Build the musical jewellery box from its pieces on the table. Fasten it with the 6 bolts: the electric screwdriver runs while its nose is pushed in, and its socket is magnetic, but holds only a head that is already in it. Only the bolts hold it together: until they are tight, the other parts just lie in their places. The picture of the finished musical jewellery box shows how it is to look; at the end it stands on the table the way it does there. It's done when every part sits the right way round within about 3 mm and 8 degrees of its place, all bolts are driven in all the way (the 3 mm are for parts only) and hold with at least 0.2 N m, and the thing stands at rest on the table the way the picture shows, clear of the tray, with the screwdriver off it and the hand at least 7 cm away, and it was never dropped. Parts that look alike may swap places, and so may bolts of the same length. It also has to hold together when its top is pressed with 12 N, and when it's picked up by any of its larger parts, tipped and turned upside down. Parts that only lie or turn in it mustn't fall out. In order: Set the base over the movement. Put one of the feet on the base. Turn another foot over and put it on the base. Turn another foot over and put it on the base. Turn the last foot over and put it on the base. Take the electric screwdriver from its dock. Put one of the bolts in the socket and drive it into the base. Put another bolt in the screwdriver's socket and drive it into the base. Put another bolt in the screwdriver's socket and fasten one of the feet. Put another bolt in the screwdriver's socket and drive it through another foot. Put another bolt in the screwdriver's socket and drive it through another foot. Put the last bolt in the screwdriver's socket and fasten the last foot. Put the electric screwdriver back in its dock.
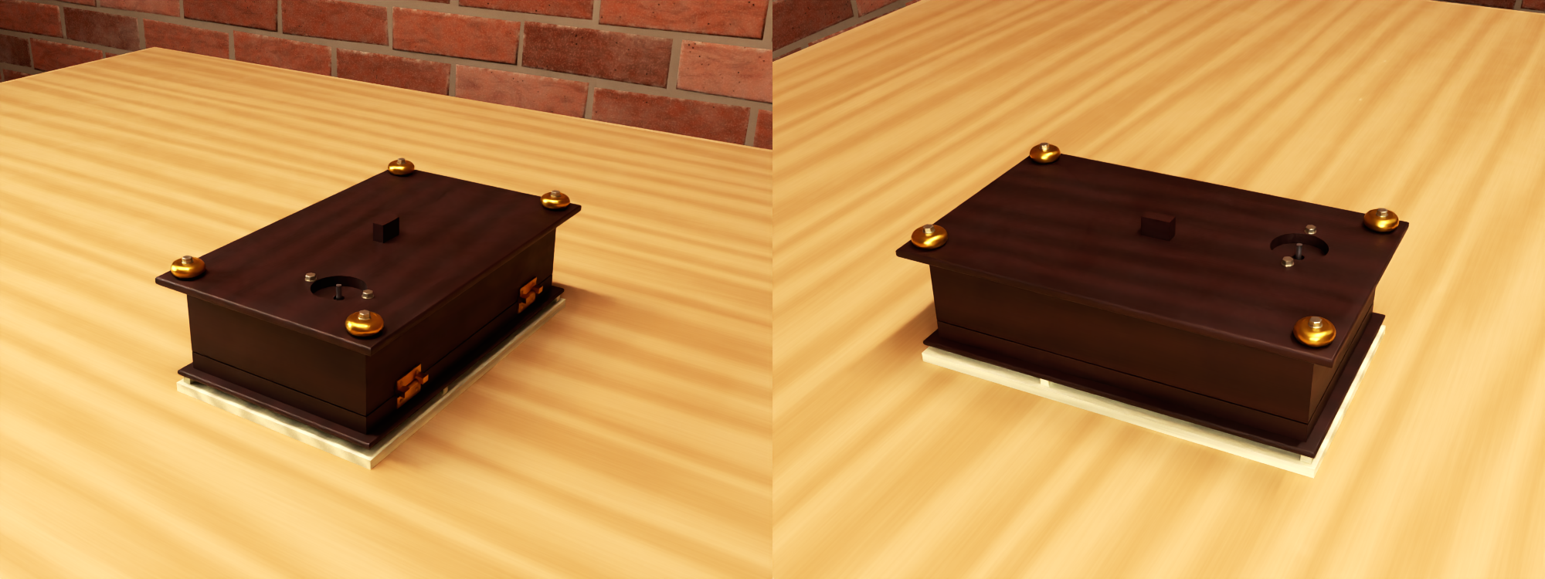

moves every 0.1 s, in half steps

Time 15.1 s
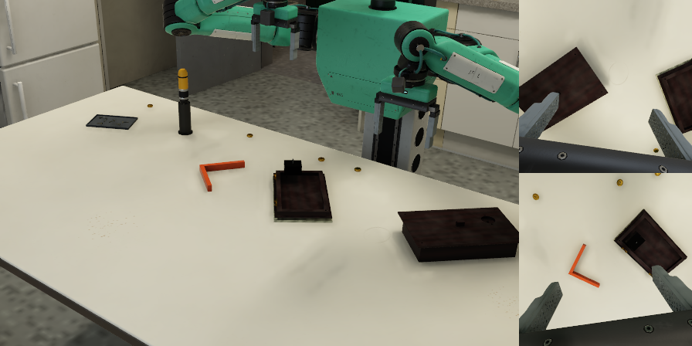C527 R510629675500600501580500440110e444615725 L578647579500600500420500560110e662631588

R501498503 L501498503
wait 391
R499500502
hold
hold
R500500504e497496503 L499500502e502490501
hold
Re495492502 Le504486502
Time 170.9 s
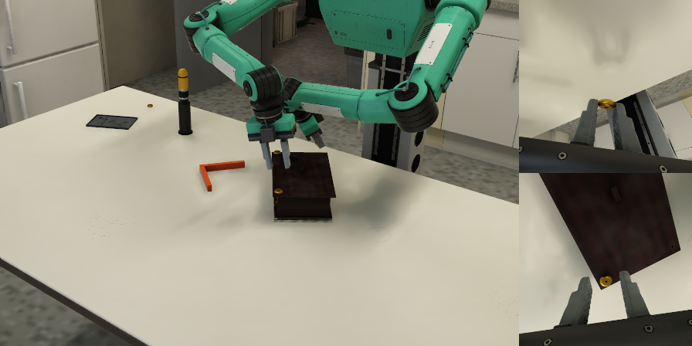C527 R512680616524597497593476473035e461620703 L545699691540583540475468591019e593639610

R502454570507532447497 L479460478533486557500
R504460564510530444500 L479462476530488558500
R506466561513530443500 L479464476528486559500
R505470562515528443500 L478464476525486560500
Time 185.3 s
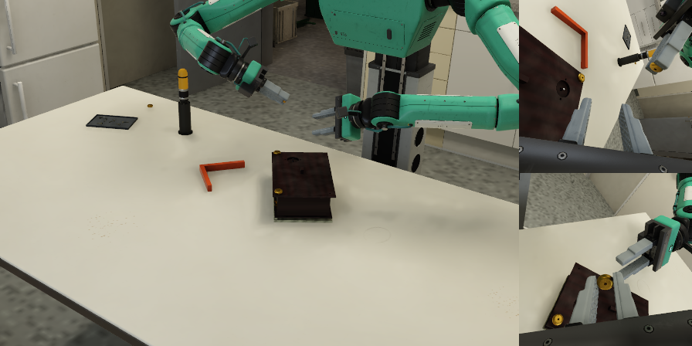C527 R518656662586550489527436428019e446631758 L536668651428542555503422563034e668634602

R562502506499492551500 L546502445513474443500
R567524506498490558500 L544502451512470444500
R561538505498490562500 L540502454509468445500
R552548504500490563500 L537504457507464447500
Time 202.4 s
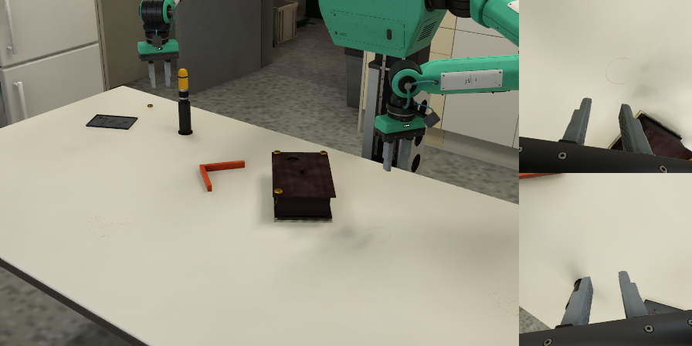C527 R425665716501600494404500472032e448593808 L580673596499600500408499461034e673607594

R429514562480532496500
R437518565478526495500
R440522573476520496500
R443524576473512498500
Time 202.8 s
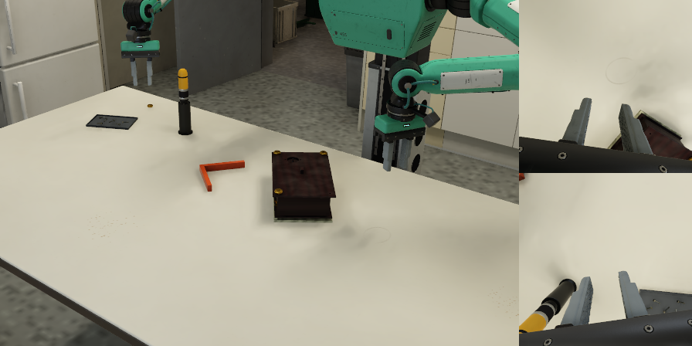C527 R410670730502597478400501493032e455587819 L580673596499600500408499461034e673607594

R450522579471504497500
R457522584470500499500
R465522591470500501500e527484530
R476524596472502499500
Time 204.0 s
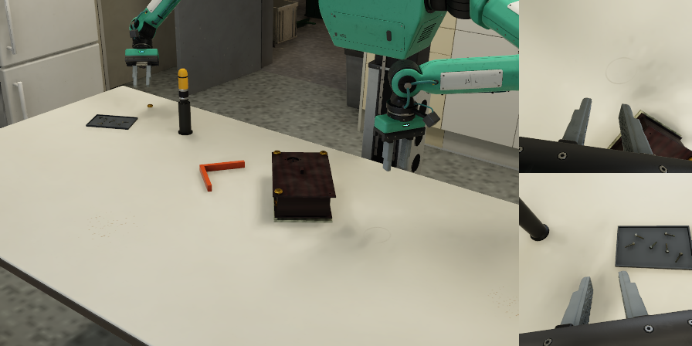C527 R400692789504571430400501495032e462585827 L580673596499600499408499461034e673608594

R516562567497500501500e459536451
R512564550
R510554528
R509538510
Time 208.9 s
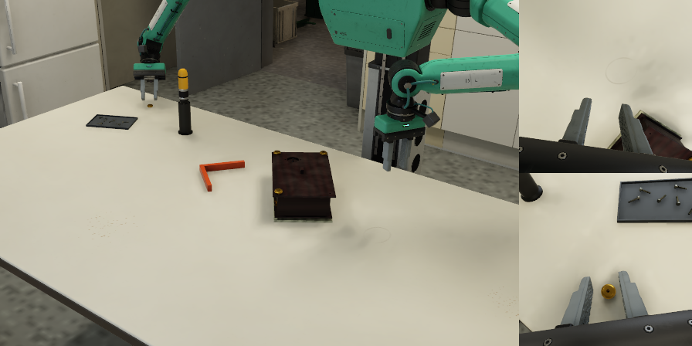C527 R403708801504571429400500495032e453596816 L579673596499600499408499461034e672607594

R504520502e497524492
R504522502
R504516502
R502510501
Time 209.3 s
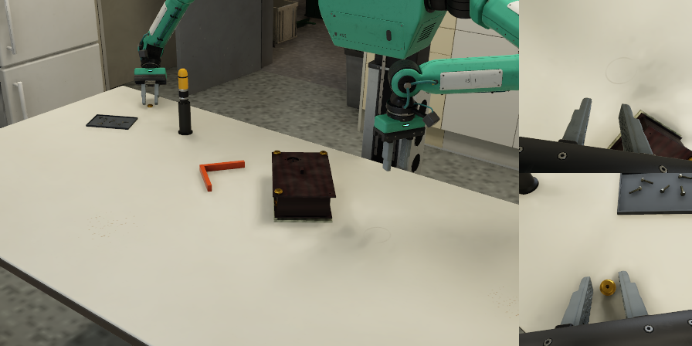C527 R403713801504571429400500495032e453600814 L579673596499600499408499461034e673607594

R501506498
R502502501
hold
hold
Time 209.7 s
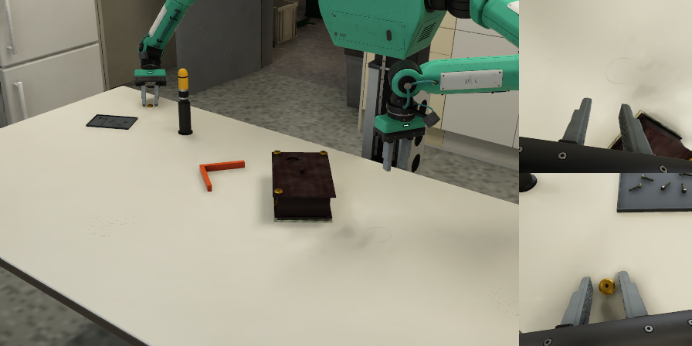C527 R403714801504571429400500495032e452601813 L579673596499600499408499461034e673607594

R503496499500500500468
hold
R502498501
hold
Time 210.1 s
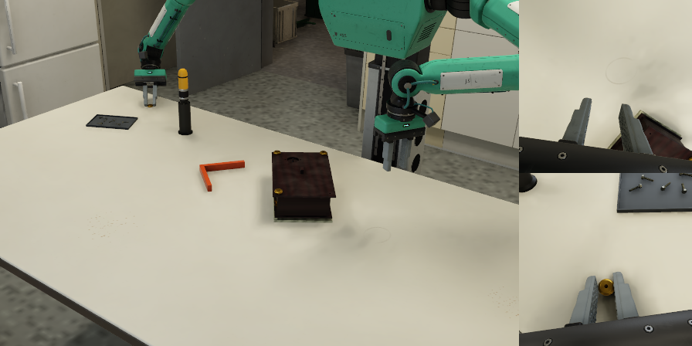C527 R403714801504571429400501495019e452601813 L579673596499600499408499461034e673607594

hold
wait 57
R503492499 L502494501502502501500
R502480496 L498478504502502505500
R500468485500502496500 L491462511504500510500
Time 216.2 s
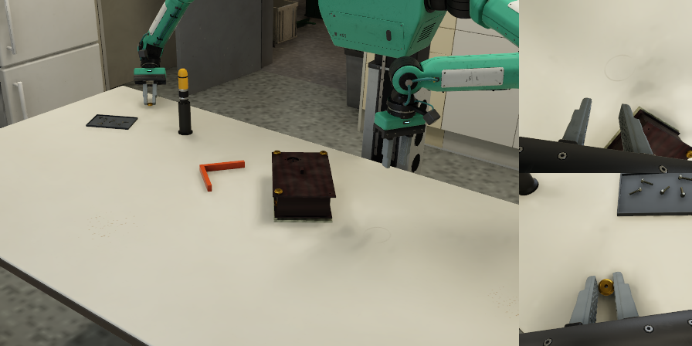C527 R403711800504571429400501495019e453600814 L579670597497600501408497462034e673607594

R494466461499504487500 L475450524508502516500
R496470436501506477500 L456448538512504524500
R502474415503508471500 L436452556517504533500
R508472406505510467500 L424460569519504538500
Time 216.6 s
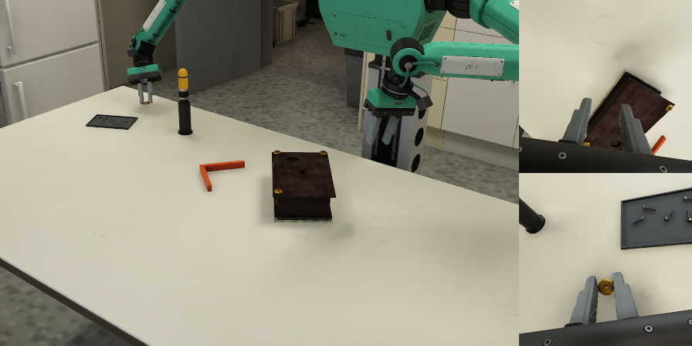C527 R402706787512570430401516499019e453595817 L569660605481598509408485463034e673606594

R513470404505510465500 L420468573519504542500e487516499
R519470402506510464500 L420476575520504545500
R523472401507512462500 L422484574522504548500
R527472403508512458500 L425490573520504545500
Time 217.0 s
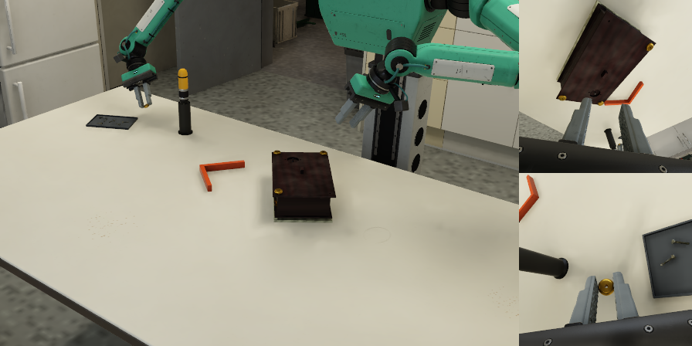C527 R406700763527568432412546510019e453593816 L550655623448581526417460461034e671612594

R530470404512512455500 L426496571516504539500
R535472404514512454500 L426504569513502531500e457548500
R542474403518514451500 L433510563509502525500
R546476402521514448500 L446512553508502518500
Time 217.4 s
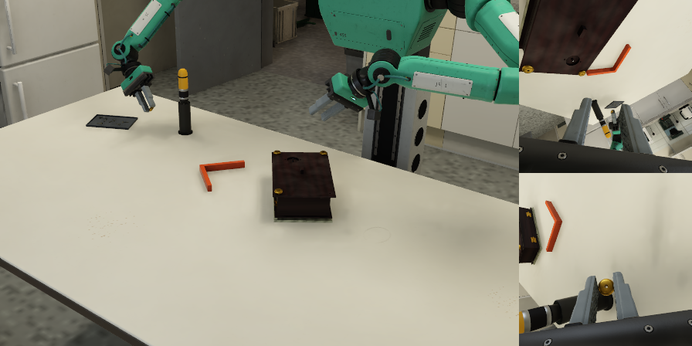C527 R414694742545563436435572525019e450595810 L534656637433566534426447459034e662622594

R549476406526512448500 L461512536
R552476409528512447500 L475510520
R556474411533510446500
R560474416535510445500 L501502503
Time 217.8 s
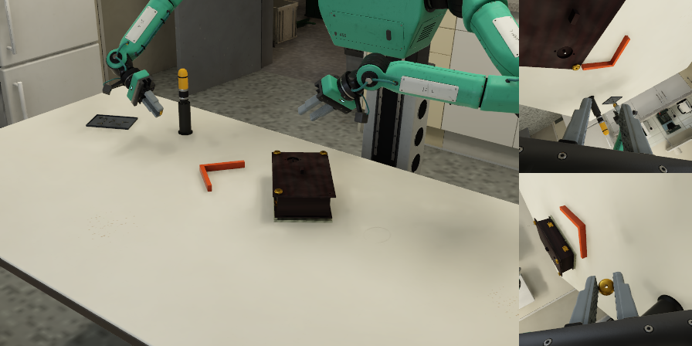C527 R425689722564554446470583547019e445599800 L529657641432564535427446458034e656627595

R563474420539508447500
R566476423543506448500
R566474423545504449500
R567474426546504452500e482510422
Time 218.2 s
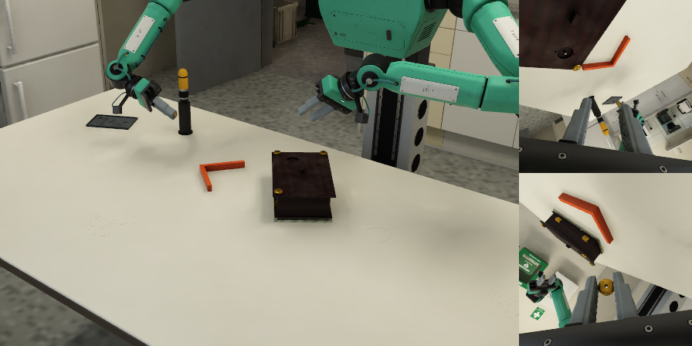C527 R439684705581541458504568573019e440602786 L529658641432564535427446458034e656627595

R571476427549502455500
R574476429550498458500
R579480433548496461500
R580480436549494466500e494510420
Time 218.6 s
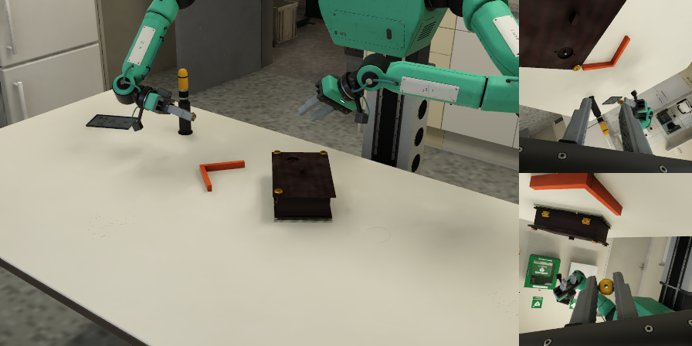C527 R455680689592526472519533593019e438604770 L529658641432564535427446458034e656627595

R584478437548494468500
R583476439547492470500
R584474442544490472500e505506418
R584474442542490476500
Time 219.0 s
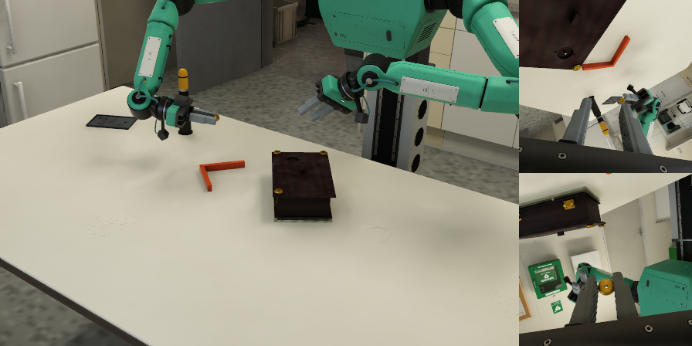C527 R471676677598514484516500599019e438606753 L529658641432564535427446458034e656627595

R585476440541490480500 L502498501
R588478443537488483500
R590476448535488484500
R591476453532490485500e519504428
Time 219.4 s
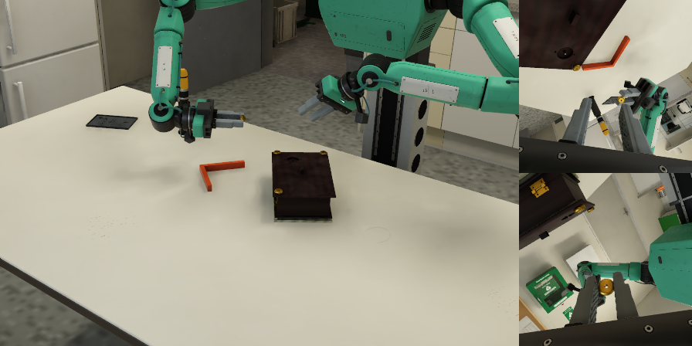C527 R492670663600501497504466594019e440607737 L529658641432564535427446458034e656627595

R590478455531490487500
R587478456528488490500
R586480453525490491500
R584480452518492492500
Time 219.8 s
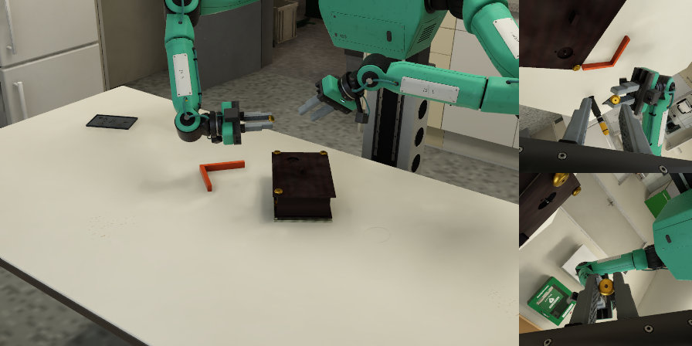C527 R511666653600493504493448585019e445609722 L529658641432564535427446458034e656627595

R584482454508496497500e530506443
R574484461
R554488473
R532492485
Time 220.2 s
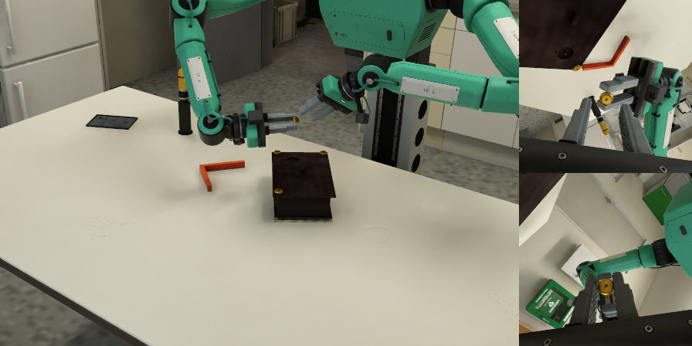C527 R524664645600493506491446584019e450609713 L530658641432564535427446458034e656627595

R511496494
R503498499
hold
hold
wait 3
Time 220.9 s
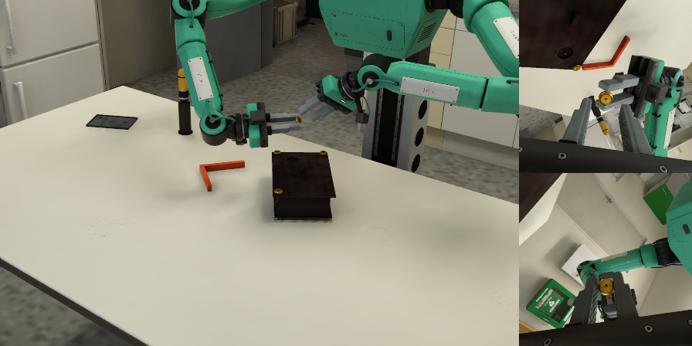C527 R526663644600493505492446584019e451610712 L529658641432564535427446458034e656627595

R501498503502500501500
hold
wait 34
L498500504
L491508507
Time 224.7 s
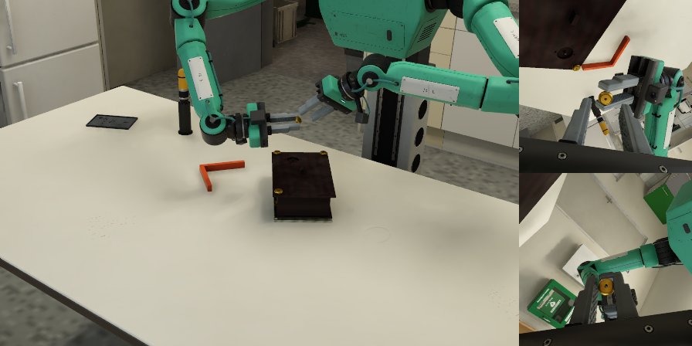C527 R526663644600493505492445583019e451609712 L529658641432564535427446458034e656627595

L484514508
L481516510
L481516510
L485512509
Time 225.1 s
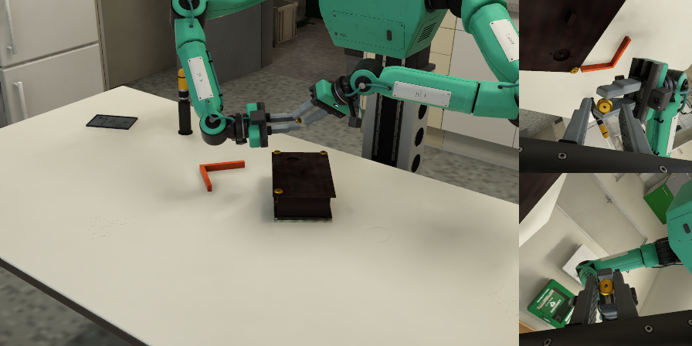C527 R526663644600493505492445583019e451609712 L525661642432564535427446458034e651630595

L493506506
hold
R501498503
L499498502500498500466
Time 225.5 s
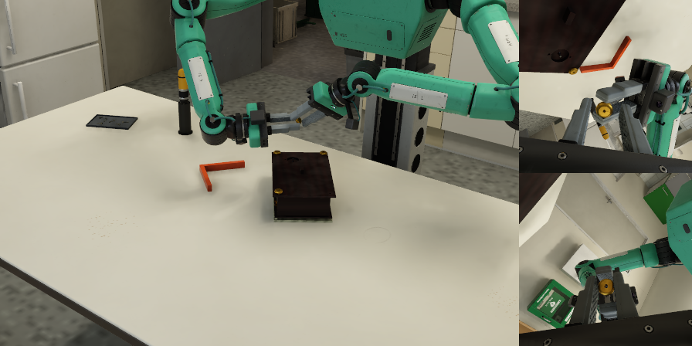C527 R526663644600493505492445583019e451609712 L524662643432564535427446458034e650631596

hold
hold
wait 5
L501498503499500502500
hold
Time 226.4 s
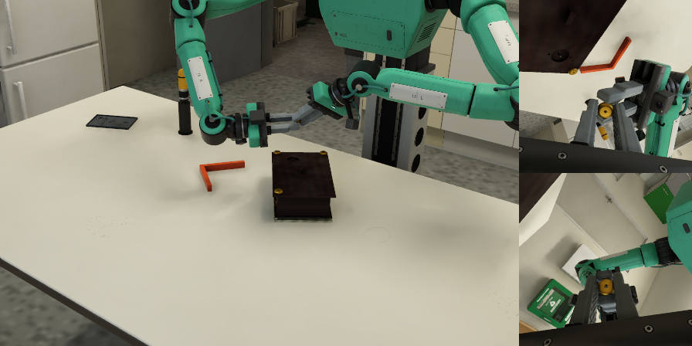C527 R525663644600493505492446583019e451609712 L524662643432564535427446457019e650631596

hold
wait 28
R501500503500500500515
hold
hold
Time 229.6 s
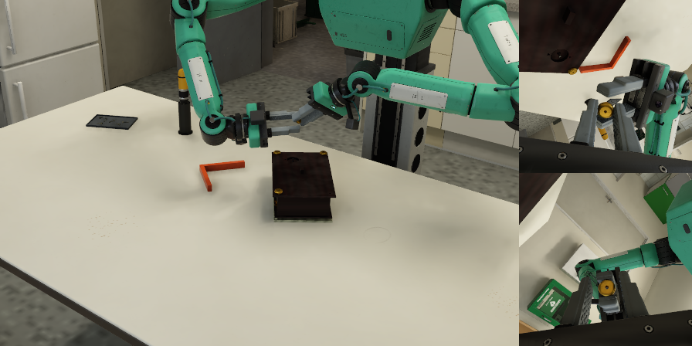C527 R526663644600493505492446583034e451609712 L524662643431564535428445458019e650631596

hold
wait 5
R493502506496500500500 L508492497
R482510512490500504500 L519480490499500497500e513476490
R469512522476500512500 L531490472495500487500
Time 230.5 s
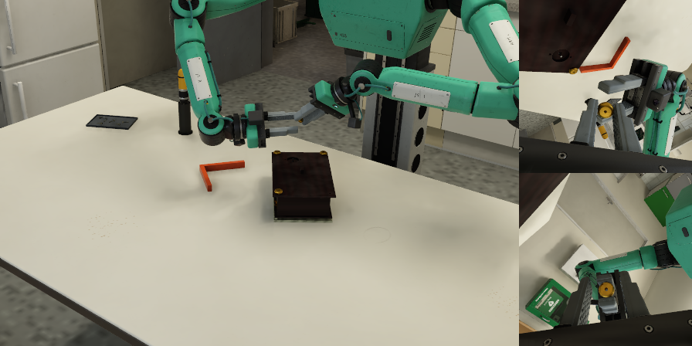C527 R524664645600493505492447585034e450610713 L525661642431564535428446458019e652629595

R456508529458500519500 L541514448487498473500
R448504533445498523500e473468541 L544536429482498458500
R444506536439496527500 L543548422477496445500
R449506535439492527500 L541556422472494437500
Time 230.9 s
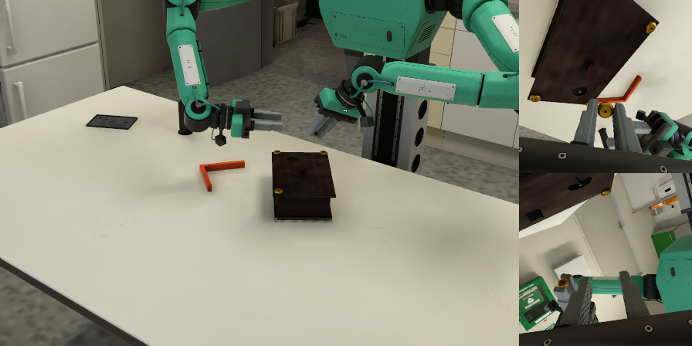C527 R515666651599510505497477597034e444604723 L534666630448581527417460461019e651622591

R456504534441488528503 L537560425470494436500e425468482
R461502532441484528500 L533564429471494443500
R464502531441480528496 L530568432475494451500
R465502527443476529500 L524564447481496466500
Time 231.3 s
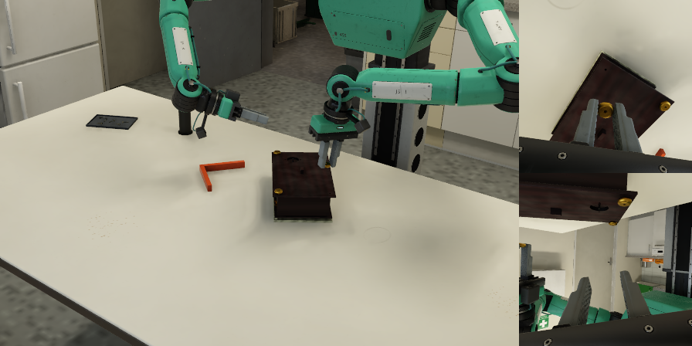C527 R504668659593536505485527595033e440597733 L542682611492600504408494462019e637617589

R465500522445474529500 L513548469491498485500
R466502521446472527500 L507528488495500496500
R468502521447468528500e493474527 L503510497498500499500
R467500523449464529500
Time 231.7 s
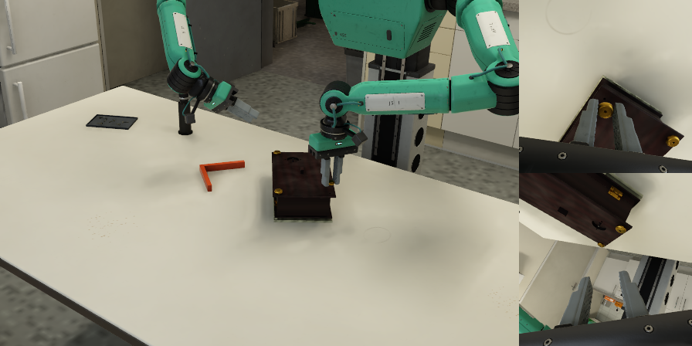C527 R497668663584554504461554575033e438592741 L544689607499600500408499462019e635619590

R465500522452462528503
R465502522454460527500
R465498522456458529495
R465498522460456529500
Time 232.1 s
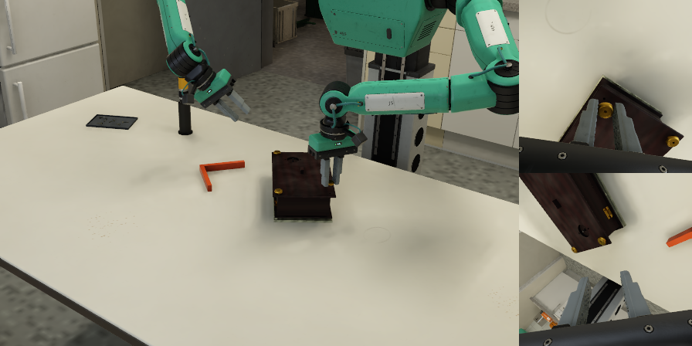C527 R488669668567575503428562532031e436587749 L543689607499600500408499461019e634619590

R465498522462452530500e499476519
R464498524465450529500
R462498523469448528500
R460496525473446530500
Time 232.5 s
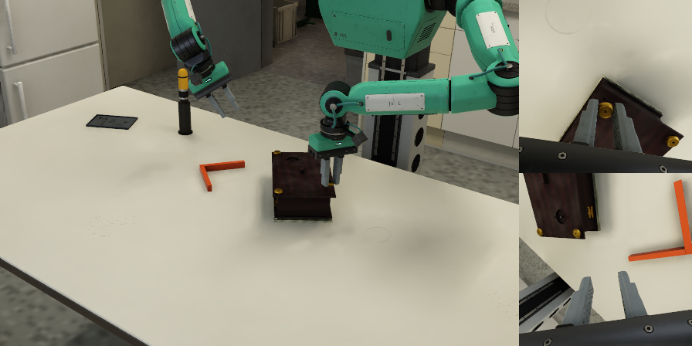C527 R479669673547588503413547485031e436583755 L543689607499600500408499461019e634619590

R457496526475446531503
R454496527477444530500
R452498528482442529496e502484522
R449496531485442531500 Le494496498
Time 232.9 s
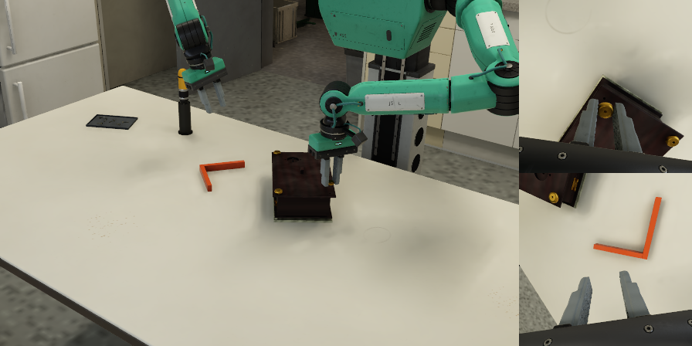C527 R469669679525597502421522442031e436579762 L543689607499600500408499461019e634620590

R445492534487442531500
R441492539491446529500
R441498545496452524500
R448502537498466516500
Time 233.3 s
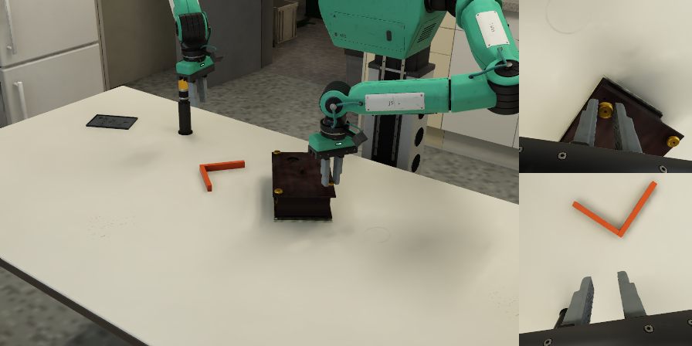C527 R456668687504600501449502414030e437577771 L544689607499600500408499461019e634619589

R461508527499486508500
R476508516
hold
hold
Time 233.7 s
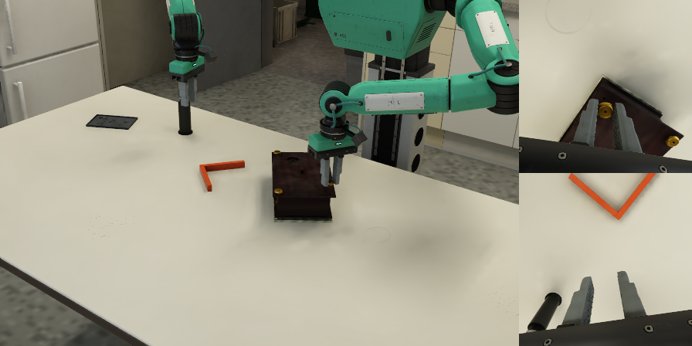C527 R450669690500600500454500411030e437579776 L543689607499600500408499461019e634619589

R504498502
hold
hold
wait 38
L502500501
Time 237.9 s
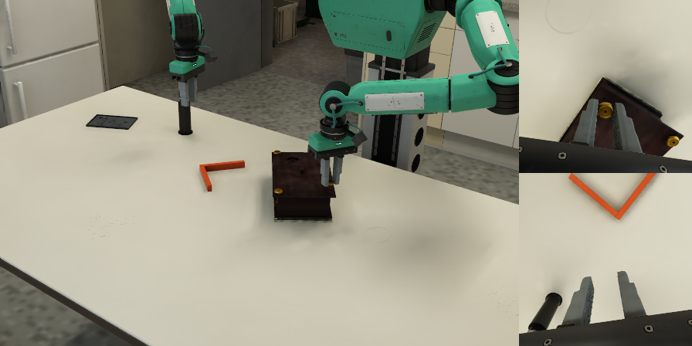C527 R450669691500600500454500411030e437579776 L543689607499600500408499461019e634619589

L504510502
L504520502
L502522501
L502518501
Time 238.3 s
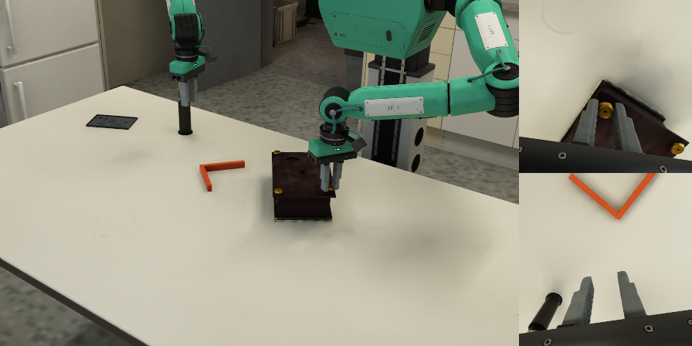C527 R450669691500600500454500411030e437579776 L543693607499600500408499461019e634620590

L502514501
L502510501500500500514
L502504501500500500513
hold
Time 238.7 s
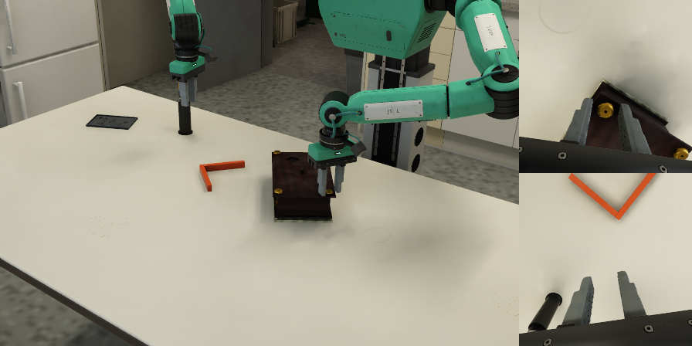C527 R450669691500600500454500411030e437579776 L543695607499600500408499461032e634622590

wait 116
L503500499500500500468
hold
hold
hold
hold
hold
hold
hold
hold
L502498501
hold
hold
L504496502
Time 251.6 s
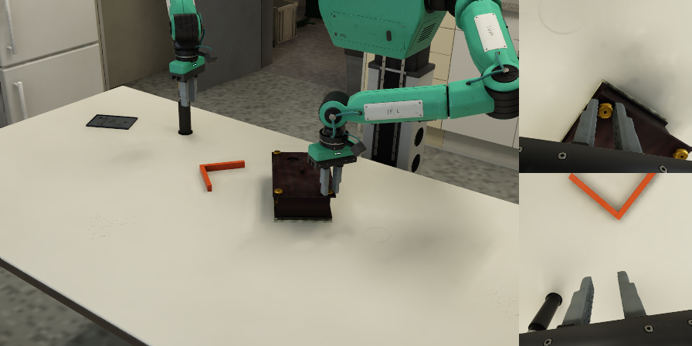C527 R450669691500600500454500411030e437579776 L543695607499600500408499461019e634622590

L504498502
hold
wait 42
L504498500
hold
